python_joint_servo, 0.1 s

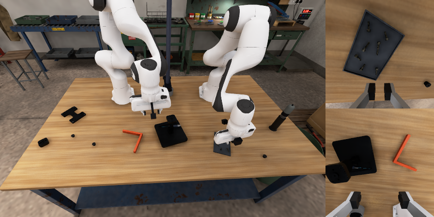R joints -12 -10 45 147 12 41 -162, 430 -125 209, 0 1 -100, 11 -99 -1, 65. L joints 9 19 -2 138 -14 26 27, 546 311 75, -2 12 -99, -15 98 12, 15. Camera 991 -105 770, -72 5 -69, 6 100 1
right.servo_j([-0.203, -0.175, 0.780, 2.567, 0.207, 0.714, -2.833])
right.gripper.move(0.065)
left.servo_j([0.149, 0.333, -0.040, 2.402, -0.237, 0.445, 0.477])
left.gripper.move(0.015)

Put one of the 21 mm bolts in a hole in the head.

right.servo_j([-0.220, -0.234, 0.703, 2.643, 0.236, 0.698, -2.875])
left.servo_j([0.162, 0.389, -0.053, 2.390, -0.284, 0.407, 0.462])
